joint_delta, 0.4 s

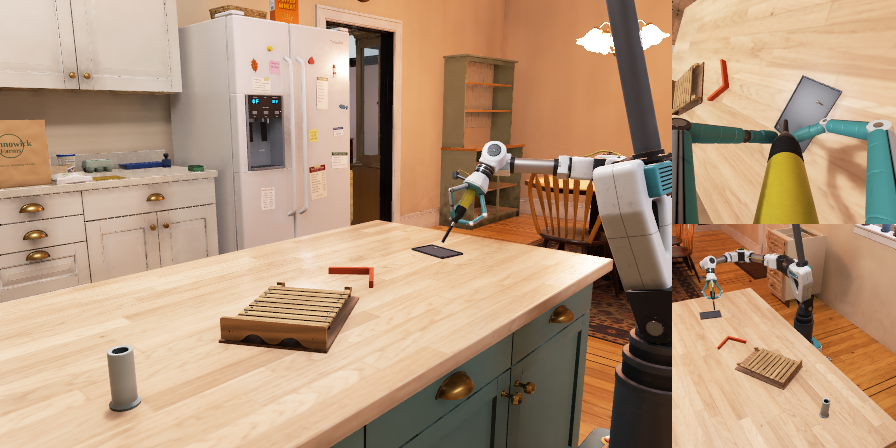R joints 100 63 -84 86 -61 68 -59, 670 -201 92, 17 61 -78, -18 -76 -63, 20, tips 0 -15 166, 15 10 166, -14 9 166. Torso joints 167. Base. Camera -245 1261 446, 69 -70 -20, -71 -70 -1

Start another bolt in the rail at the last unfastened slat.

R607348452364354674350485t500512492i470488477m527491480 B500500500
